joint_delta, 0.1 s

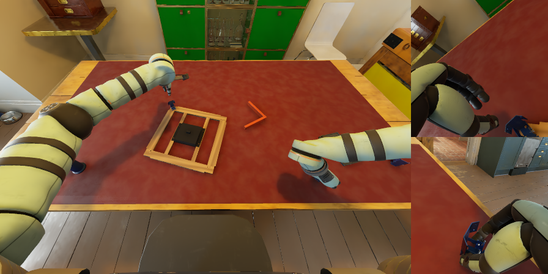R joints 90 78 -120 127 -146 114 13, 320 -429 33, 27 -43 -86, -85 -53 0, 10, tips 13 22 104, 13 51 105, 5 38 53. L joints 80 37 -59 69 63 -93 104, 701 174 113, 7 2 -100, -89 -44 -7, 19, tips 13 -23 105, 18 -55 105, 4 -55 105. Torso joints 191. Base. Head 0 46. Camera 172 -1 536, 54 0 -84, 0 -100 0

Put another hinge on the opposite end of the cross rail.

R545516509522530542481490t501513496i502488496m500500500 L500500500499500501500501t500500500i500500500m500500500 B500500500 E499500
